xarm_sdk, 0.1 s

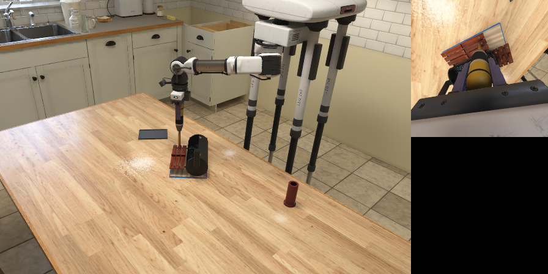R 719 -77 214, 0 0 -100, -82 -58 0, 36. Base. Camera 1571 998 891, -60 -63 -50, -74 67 4
arm.set_servo_cartesian([718.9, -77.3, 214.4, -179.9, -0.2, -54.8])
arm.set_gripper_position(276)
base.move(0.0, 0.0, 0.0)

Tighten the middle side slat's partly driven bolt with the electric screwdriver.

arm.set_servo_cartesian([715.1, -80.5, 213.4, -179.9, -0.2, -54.9])
arm.set_gripper_position(0)
base.move(0.0, -0.2, 0.0)
